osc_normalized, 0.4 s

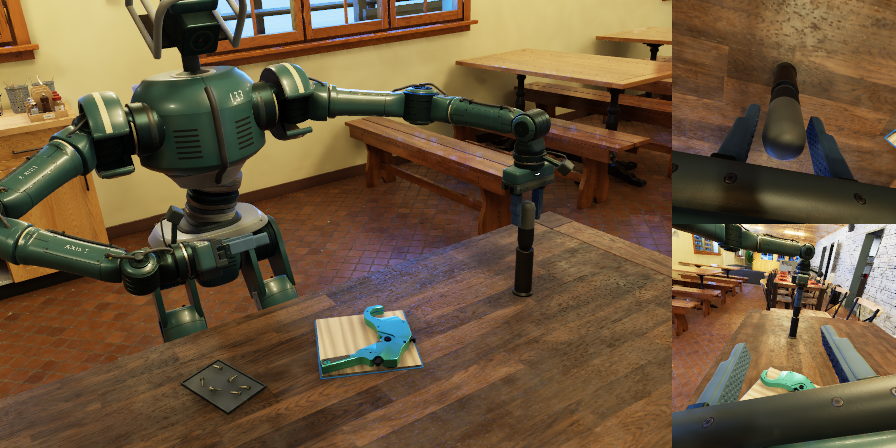R 413 -45 287, 0 100 0, 94 0 34, 73. L 491 566 193, -1 1 -100, 0 -100 -1, 48. Base. Camera 1382 -381 740, -81 43 -39, 49 87 -7

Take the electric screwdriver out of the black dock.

[0.000, 0.000, 0.000, 0.000, 0.000, 0.000, -0.32, 0.003, 0.002, -0.146, 0.000, 0.000, 0.000, 0.12, 0.000, 0.000, 0.000]
